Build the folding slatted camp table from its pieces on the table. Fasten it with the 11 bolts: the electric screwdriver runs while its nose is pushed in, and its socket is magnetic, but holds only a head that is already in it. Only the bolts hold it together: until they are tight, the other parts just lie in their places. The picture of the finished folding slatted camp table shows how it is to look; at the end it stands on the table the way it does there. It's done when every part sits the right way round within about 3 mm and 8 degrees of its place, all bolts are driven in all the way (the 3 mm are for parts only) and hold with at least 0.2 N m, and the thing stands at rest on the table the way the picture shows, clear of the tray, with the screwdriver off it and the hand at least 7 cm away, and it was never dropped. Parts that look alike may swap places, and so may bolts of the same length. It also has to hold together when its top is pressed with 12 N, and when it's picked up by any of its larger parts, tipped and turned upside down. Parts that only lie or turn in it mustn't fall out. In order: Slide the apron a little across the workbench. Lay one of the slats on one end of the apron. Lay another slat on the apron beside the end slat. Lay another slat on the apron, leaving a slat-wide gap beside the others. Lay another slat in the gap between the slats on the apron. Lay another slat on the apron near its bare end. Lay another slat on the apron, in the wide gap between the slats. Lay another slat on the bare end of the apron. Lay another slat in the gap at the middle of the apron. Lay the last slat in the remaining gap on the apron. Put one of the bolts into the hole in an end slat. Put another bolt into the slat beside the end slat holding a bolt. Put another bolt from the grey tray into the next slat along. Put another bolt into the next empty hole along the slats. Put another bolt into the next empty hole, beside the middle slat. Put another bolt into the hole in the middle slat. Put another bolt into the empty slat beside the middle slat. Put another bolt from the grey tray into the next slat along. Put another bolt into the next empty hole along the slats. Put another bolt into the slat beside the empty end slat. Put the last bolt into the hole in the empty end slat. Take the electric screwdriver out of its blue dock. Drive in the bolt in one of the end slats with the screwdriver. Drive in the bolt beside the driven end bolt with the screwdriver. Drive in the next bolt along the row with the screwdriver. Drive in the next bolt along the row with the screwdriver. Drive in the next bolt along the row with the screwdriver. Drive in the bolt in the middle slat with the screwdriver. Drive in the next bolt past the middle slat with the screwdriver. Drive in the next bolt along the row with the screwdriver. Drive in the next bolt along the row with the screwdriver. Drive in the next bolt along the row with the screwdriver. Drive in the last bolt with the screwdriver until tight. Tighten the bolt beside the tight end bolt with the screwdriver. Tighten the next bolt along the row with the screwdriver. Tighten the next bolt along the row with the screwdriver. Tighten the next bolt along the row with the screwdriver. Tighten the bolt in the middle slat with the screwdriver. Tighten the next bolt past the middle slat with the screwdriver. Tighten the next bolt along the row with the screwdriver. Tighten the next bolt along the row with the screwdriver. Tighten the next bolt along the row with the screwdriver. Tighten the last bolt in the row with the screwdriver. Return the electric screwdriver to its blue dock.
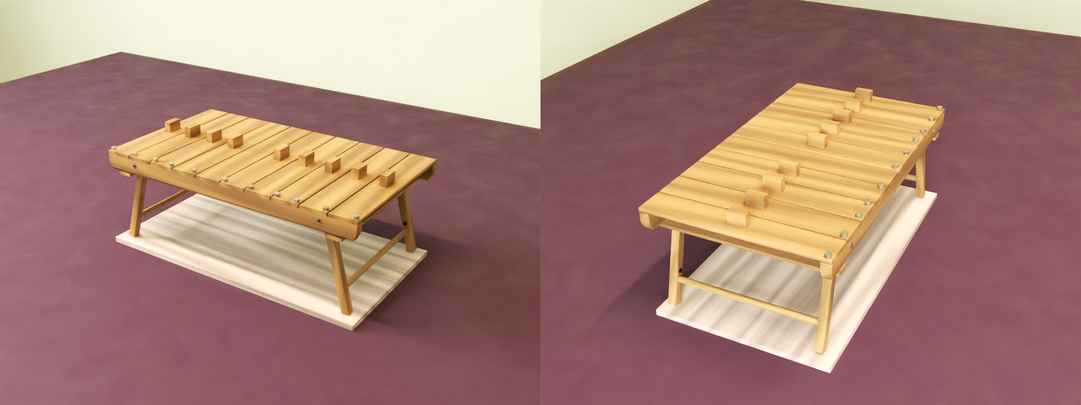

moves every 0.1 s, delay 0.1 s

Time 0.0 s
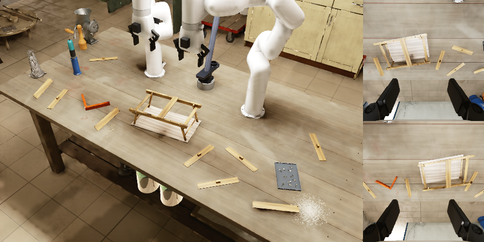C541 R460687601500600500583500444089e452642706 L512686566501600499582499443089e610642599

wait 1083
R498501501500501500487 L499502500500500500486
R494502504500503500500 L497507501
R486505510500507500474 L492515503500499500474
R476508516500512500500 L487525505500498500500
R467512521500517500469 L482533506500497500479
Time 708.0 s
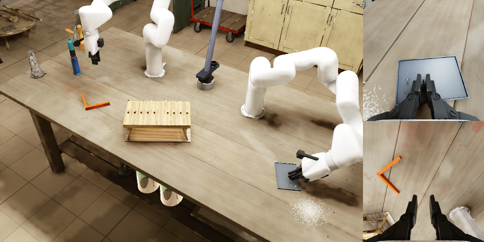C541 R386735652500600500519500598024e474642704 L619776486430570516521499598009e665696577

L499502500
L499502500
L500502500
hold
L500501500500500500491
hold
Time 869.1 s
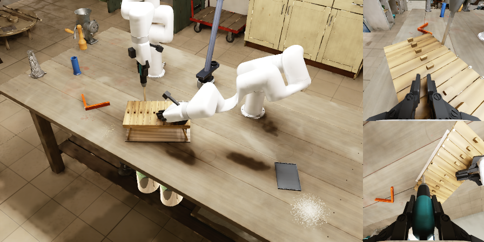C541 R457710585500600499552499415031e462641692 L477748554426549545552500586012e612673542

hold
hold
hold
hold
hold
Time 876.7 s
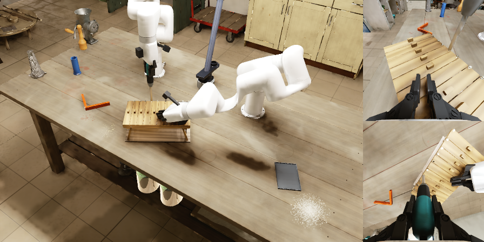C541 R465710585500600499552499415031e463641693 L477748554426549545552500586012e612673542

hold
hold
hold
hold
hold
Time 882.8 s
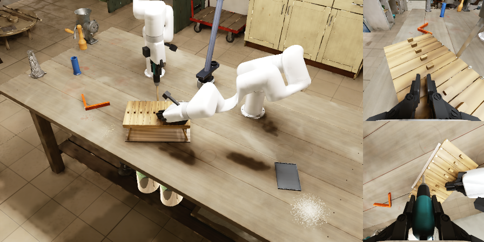C541 R473709585500600499552499415031e463641692 L477748554426549545552500586012e612673542

hold
hold
hold
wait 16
R500504501
R500505501
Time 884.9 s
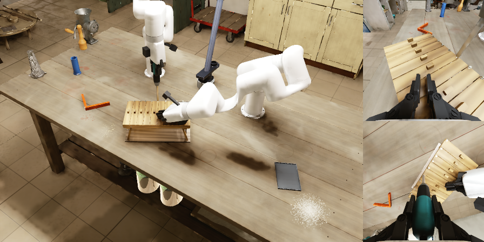C541 R473709585500600499552499415031e463641692 L477748554426549545552500586012e612673542

R500507502
R499508502
R499508502
R500509502
hold
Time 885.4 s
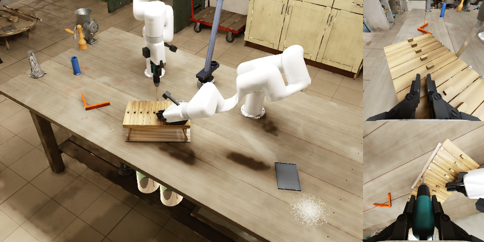C541 R473710585500600499552499415031e463641692 L477748554426549545552500586012e612673542

hold
hold
hold
hold
hold
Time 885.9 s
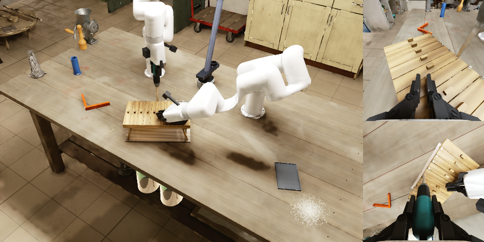C541 R473710585500600499552499415031e463641692 L477748554426549545552500586012e612673542

hold
hold
R500505501
hold
hold
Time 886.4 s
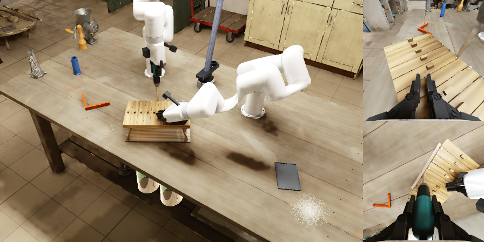C541 R473710585500600499552499415031e463641692 L477748554426549545552500586012e612673542

hold
hold
hold
hold
hold
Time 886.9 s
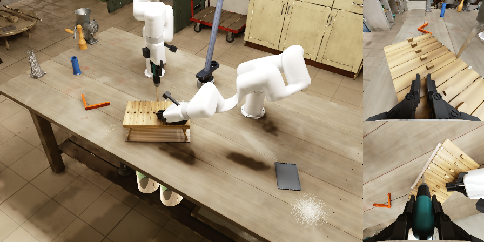C541 R473710585500600499552499415031e463641692 L477748554426549545552500586012e612673542

hold
hold
hold
hold
hold
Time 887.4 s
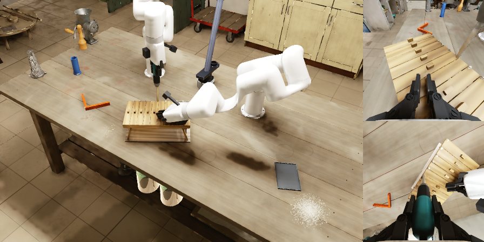C541 R473710585500600499552499415031e463641692 L477748554426549545552500586012e612673542

hold
hold
hold
hold
hold
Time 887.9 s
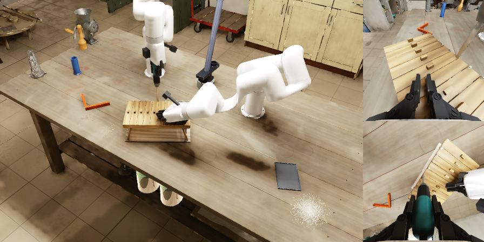C541 R473710585500600499552499415031e463641692 L477748554426549545552500586012e612673542

hold
hold
hold
hold
hold
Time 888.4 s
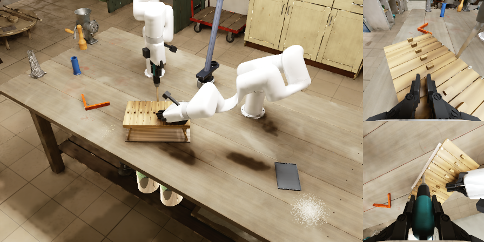C541 R473711585500600499552499415031e463641692 L477748554426549545552500586012e612673542

hold
hold
hold
hold
hold
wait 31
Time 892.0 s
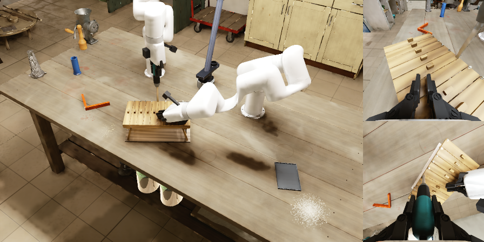C541 R473710585500600499552499415031e463641692 L477748554426549545552500586012e612673542

hold
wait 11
R500503501
R500501500
R500498500
R500497499
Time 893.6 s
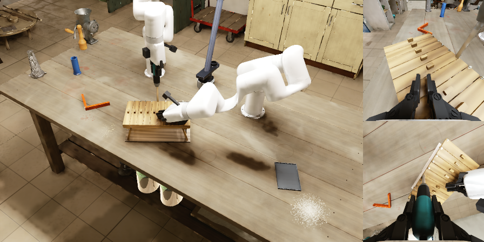C541 R473710585500600499552499415031e463641692 L477748554426549545552500586012e612673542

R501494500
R501491499
R504489500
R513492499
R522495500
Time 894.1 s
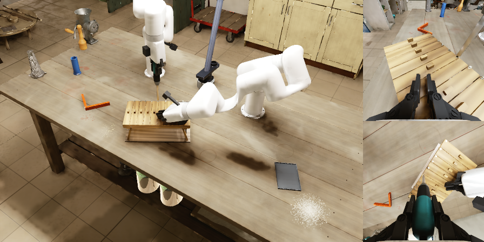C541 R474707585500600500552500415031e463641691 L477748554426549545552500586012e612673542

R526498499
R520501500
R511504500
R503504500
R500504500
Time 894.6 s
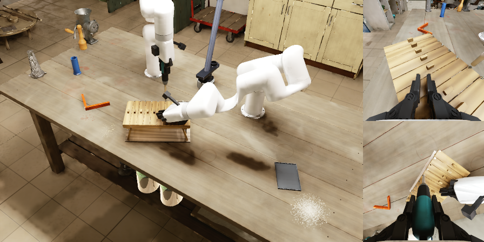C541 R483708585500600500552500415031e464641690 L477748554426549545552500586012e612673542

R500502500
R500501500
hold
hold
R500501500
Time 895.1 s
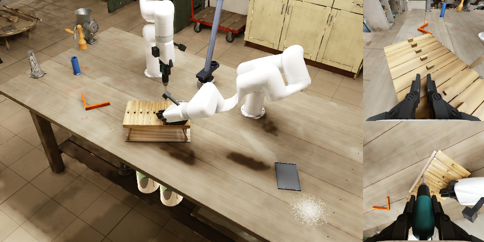C541 R483709585500600500552500415031e464641690 L477748554426549545552500586012e612673542

R500502501
R500503501
hold
R499504501
hold
hold
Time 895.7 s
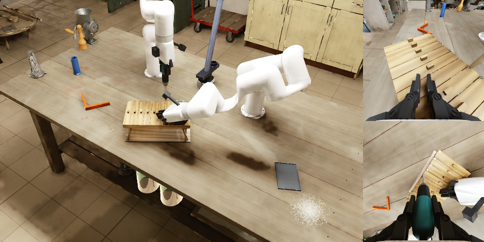C541 R483709585500600499552499415031e464641691 L477748554426549545552500586012e612673542

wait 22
R500504501
R499505501
R499506501
R499507502
R499508502
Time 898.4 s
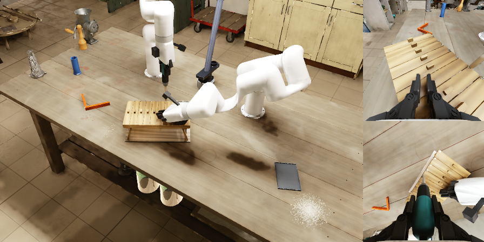C541 R483709585500600499552499415031e464641691 L477748554426549545552500586012e612673542

R499509503
hold
hold
hold
hold
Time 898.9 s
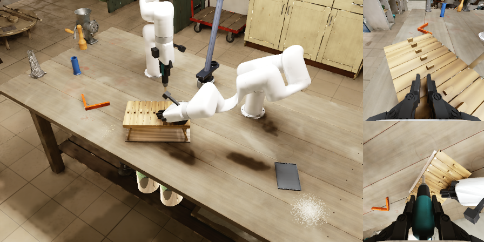C541 R483710585500600499552499415031e464641691 L477748554426549545552500586012e612673542

hold
hold
R500506501
hold
hold
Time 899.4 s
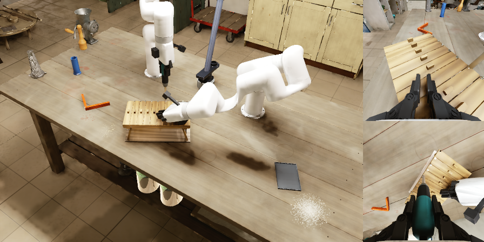C541 R483710585500600499552499415031e464641691 L477748554426549545552500586012e612673542

hold
hold
hold
hold
R500505501
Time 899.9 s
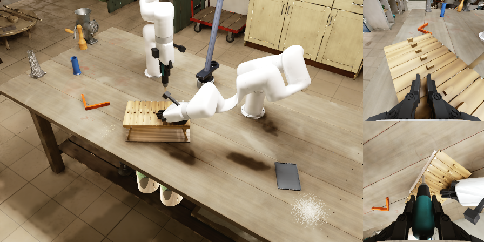C541 R483710585500600499552499415031e464641691 L477748554426549545552500586012e612673542

hold
hold
hold
hold
hold
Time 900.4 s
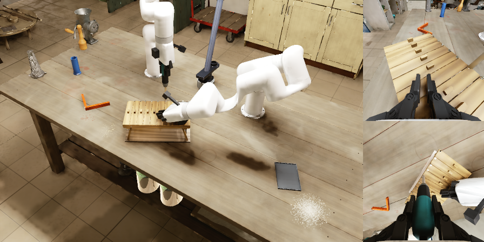C541 R483710585500600499552499415031e464641691 L477748554426549545552500586012e612673542

hold
hold
hold
hold
hold
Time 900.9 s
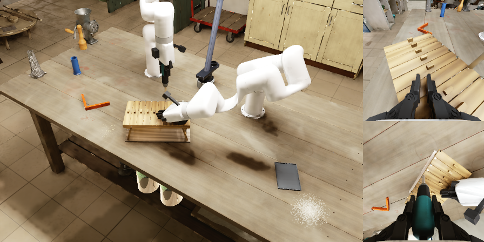C541 R483710585500600499552499415031e464641691 L477748554426549545552500586012e612673542

hold
hold
hold
hold
hold
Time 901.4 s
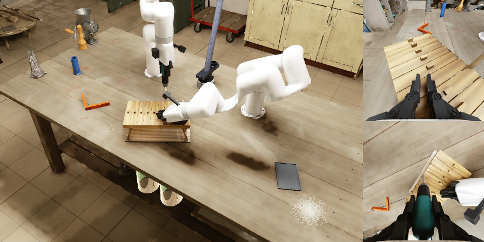C541 R483711585500600499552499415031e464641691 L477748554426549545552500586012e612673542

hold
hold
hold
hold
hold
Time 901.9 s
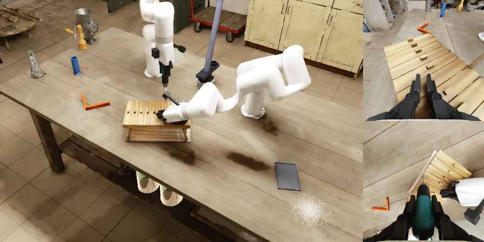C541 R483711585500600499552499415031e464641691 L477748554426549545552500586012e612673542

hold
hold
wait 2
R500503501
R500500500
R500498500
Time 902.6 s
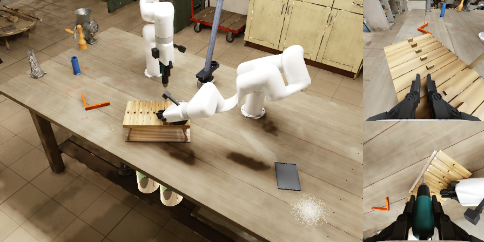C541 R483710585500600499552499415031e464641691 L477748554426549545552500586012e612673542

R500497499
R500494499
R500491499
R503489500
R510492501
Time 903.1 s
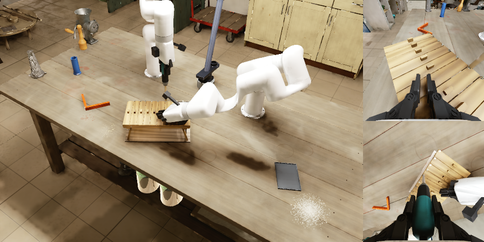C541 R483708585500600500552500415031e464641690 L477748554426549545552500586012e612673542

R517495500
R520497500
R515501500
R509504500
R503504499
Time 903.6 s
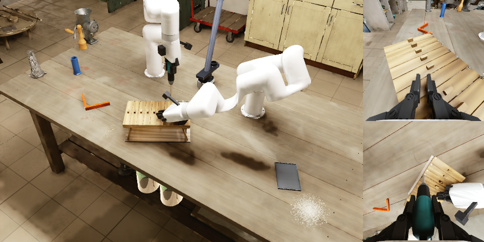C541 R491707585500600500552500415031e465641689 L477748554426549545552500586012e612673542

R500504499
R500501500
R500501500
R500501500
hold
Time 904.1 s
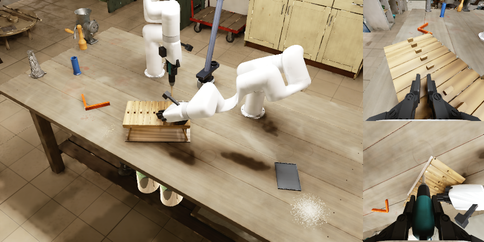C541 R491709585500600500552500415031e465641688 L477748554426549545552500586012e612673542

hold
R500501501
R500502501
R500503501
R500504501
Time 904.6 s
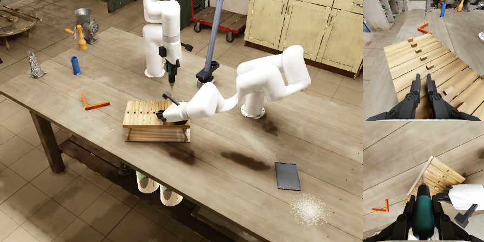C541 R491709585500600499552499415031e465641689 L477748554426549545552500586012e612673542

hold
hold
hold
hold
hold
